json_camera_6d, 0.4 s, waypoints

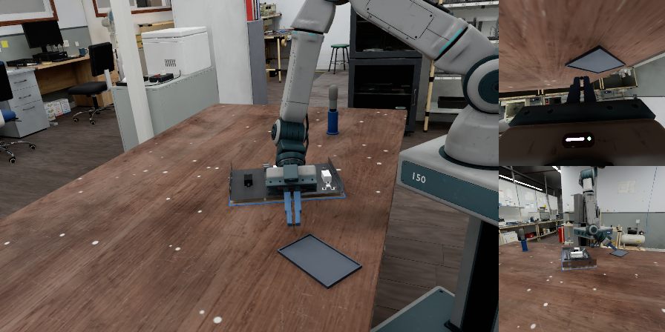R 96 116 814, 0 88 -48, 99 -6 -12, 6. Base. Camera 497, -7 -91 -40
{"arm": {"position": [0.096, 0.116, 0.814], "rotation": [0.136, 0.475, 0.869, 0.991, -0.062, -0.121], "gripper": 0.006}, "base": [0.000, 0.000, 0.000]}

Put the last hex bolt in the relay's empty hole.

{"arm": {"position": [0.086, 0.082, 0.873], "rotation": [0.441, 0.211, 0.872, 0.890, 0.020, -0.455], "gripper": 0.005}, "base": [0.000, 0.000, 0.000]}
